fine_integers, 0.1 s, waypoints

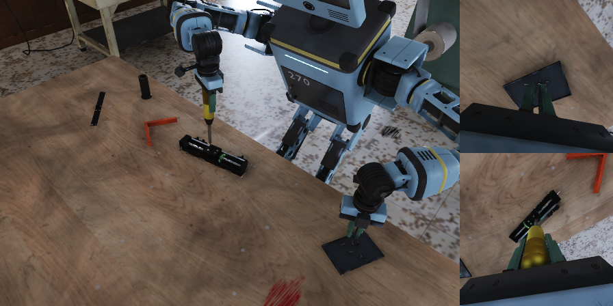R 478 -147 233, 0 0 -100, -34 -94 0, 35. L 447 404 49, 5 2 -100, -46 89 0, 10. Base. Camera 1092 535 879, -53 -50 -68, -70 72 1
47794,-14652,23291,30942,-5426,-7,3508,44671,40440,4948,-7380,30027,160,978,0,0,0

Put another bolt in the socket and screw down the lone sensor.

47787,-14629,23355,30942,-5405,13,2515,44415,42886,3742,-5513,29594,368,989,1,54,-2
